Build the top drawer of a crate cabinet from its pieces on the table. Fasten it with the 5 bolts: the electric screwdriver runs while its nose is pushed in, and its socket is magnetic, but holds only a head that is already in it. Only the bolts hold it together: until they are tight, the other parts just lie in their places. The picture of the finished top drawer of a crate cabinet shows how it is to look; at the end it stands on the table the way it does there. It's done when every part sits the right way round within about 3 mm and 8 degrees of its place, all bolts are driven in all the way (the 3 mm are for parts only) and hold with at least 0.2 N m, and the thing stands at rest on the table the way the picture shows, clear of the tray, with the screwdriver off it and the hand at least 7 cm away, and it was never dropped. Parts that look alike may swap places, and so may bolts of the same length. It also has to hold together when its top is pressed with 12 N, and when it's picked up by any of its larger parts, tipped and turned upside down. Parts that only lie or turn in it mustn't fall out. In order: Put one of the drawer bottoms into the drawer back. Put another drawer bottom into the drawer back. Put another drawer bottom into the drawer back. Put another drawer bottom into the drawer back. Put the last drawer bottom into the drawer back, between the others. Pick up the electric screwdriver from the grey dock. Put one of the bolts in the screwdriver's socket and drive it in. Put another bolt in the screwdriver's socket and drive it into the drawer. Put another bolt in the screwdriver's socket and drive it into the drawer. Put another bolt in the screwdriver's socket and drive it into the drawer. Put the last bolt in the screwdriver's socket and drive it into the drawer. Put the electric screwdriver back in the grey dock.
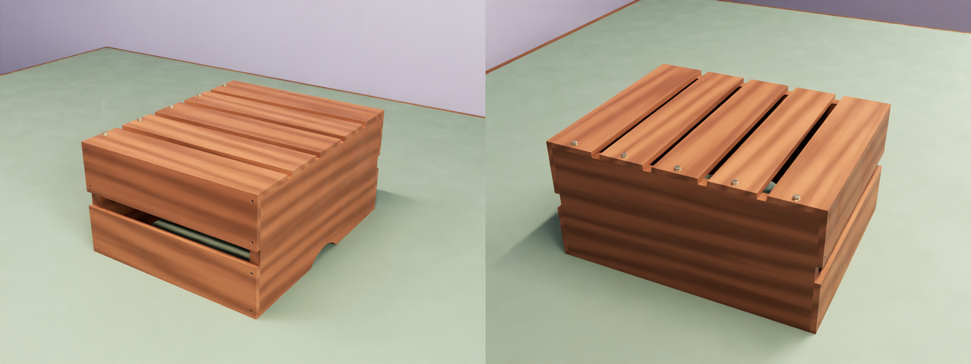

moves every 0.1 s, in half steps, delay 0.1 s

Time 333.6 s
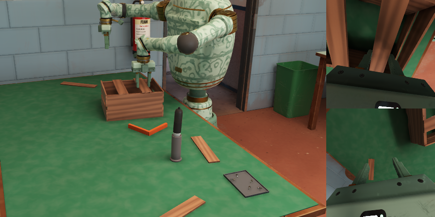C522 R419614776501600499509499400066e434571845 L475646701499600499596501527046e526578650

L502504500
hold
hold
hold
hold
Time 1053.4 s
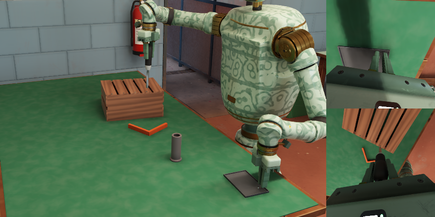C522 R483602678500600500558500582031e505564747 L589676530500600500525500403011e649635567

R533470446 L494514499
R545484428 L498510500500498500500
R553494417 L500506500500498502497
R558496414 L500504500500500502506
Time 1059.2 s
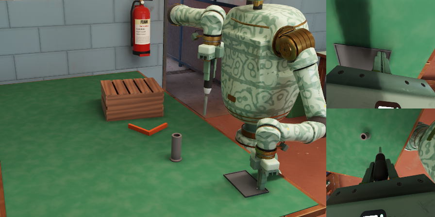C522 R543598584500600500558499582031e514549651 L588679529500600500529500404001e647636569

hold
hold
L500502500500500500506
hold
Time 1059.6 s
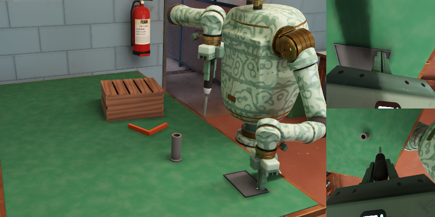C522 R543598584500600500558499582031e514549651 L588679529500600500529500404002e647636569

hold
hold
L500502500500500500506
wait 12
L500500500
L500496500e498508500
L500490500
L502480502
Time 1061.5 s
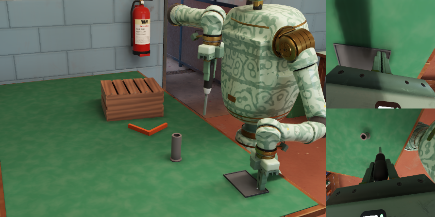C522 R543598584500600500558499582031e514549651 L588679529500600500529500404002e647636569

L502472502500498500500
L498470502504490501500
L490468502508478501500e504482462
L479472507514460502500e504474448
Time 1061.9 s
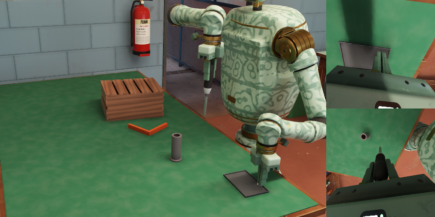C522 R543598584500600500558500582031e514549651 L588674529499600501532501405002e648635566

L474476512518444503500
L467480517524428502500
L464482521528418500500e489484466
L464484523533414495500
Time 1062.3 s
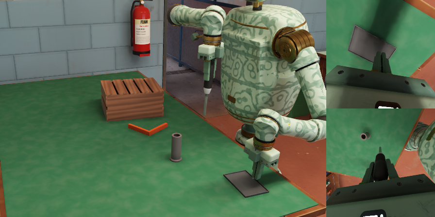C522 R543598584500600501558499582031e514549651 L582669532495599512565513425002e648630556

L465484527535416493500e492486474
L467484529536416489500
L467484529537418483500e493488481
L469482532540420480500
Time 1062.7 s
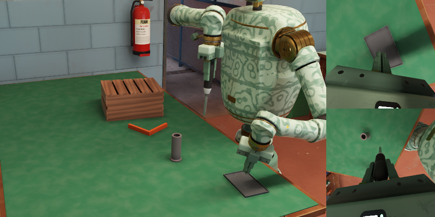C522 R543598584500600501558499582031e514549651 L575666537486594531596520482002e646627550

L469480532540422476500
L469482534543424472500e495490483
L470482534543426470500
L470482536546428467500
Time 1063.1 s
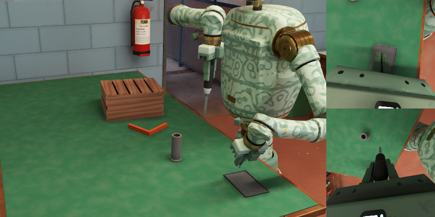C522 R543598584500600501558499582031e514549651 L568662544479585548591499542002e645624546

L472480534546430463500e496492489
L474480535549434459500
L474482536551438457500
L476482537551440455500
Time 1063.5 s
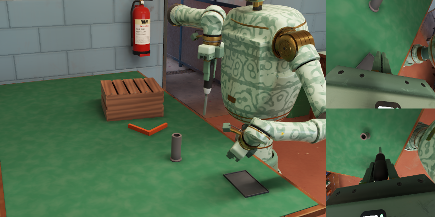C522 R543598584500600501558499582031e514549651 L562659550473575561560464572002e644622543

L476482537552444451500e497496495
L478480535553448447500
L478478535555450446500e494504501
L480478535557454444500
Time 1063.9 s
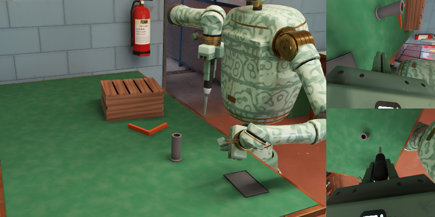C522 R543598584500600501558499582031e514549651 L556655559467557575502421561002e643621541

L480478537558460442500
L480478535558464440500
L480480535558466438500e492500497
L483480534558472438500
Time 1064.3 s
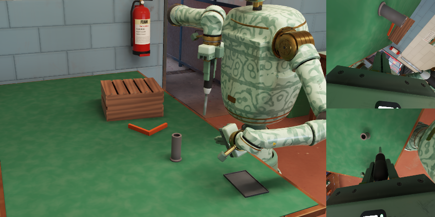C522 R543598584500600501558499582031e514549651 L552651565463541583457413524002e642620540

L483480534558476436500
L480480535561480434500
L480480535561484434500
L482480536554490441500e485512508
